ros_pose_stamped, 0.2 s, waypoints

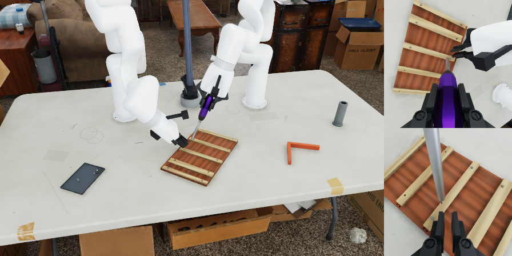R 432 -113 85, 0 66 -75, 100 -2 -2, 10. L 425 -10 244, 2 -36 -93, -32 -89 33, 27. Camera 1471 -265 861, -81 15 -56, 18 98 0
right_pose: {position: {x: 0.4324, y: -0.1133, z: 0.0850}, orientation: {x: -0.673, y: -0.651, z: -0.243, w: 0.253}}
right_gripper: {position: 0.0100}
left_pose: {position: {x: 0.4249, y: -0.0096, z: 0.2436}, orientation: {x: 0.971, y: -0.157, z: 0.040, w: 0.177}}
left_gripper: {position: 0.0272}

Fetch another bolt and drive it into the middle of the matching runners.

right_pose: {position: {x: 0.4361, y: -0.1410, z: 0.0993}, orientation: {x: -0.747, y: -0.575, z: -0.203, w: 0.265}}
left_pose: {position: {x: 0.3894, y: -0.0217, z: 0.2447}, orientation: {x: 0.988, y: -0.101, z: 0.026, w: 0.114}}
left_gripper: {position: 0.0015}
